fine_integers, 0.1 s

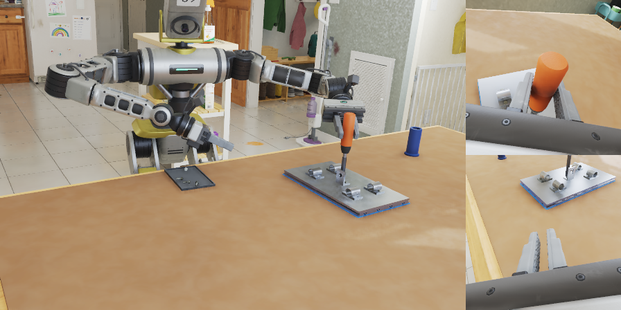R 466 30 837, 32 86 -40, 95 -27 19, 12. L 662 291 917, 87 -31 -39, -34 -94 0, 30. Base. Camera 1709 -436 1285, -88 34 -34, 34 94 4
46592,3014,83660,-17180,-14718,-12950,1198,66166,29099,91714,24341,-4317,16160,2966,0,0,0

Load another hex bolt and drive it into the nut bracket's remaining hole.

47934,1502,83404,-17554,-17516,-12879,1198,66129,29073,90690,24380,-4293,16052,1967,-1,-2,-3
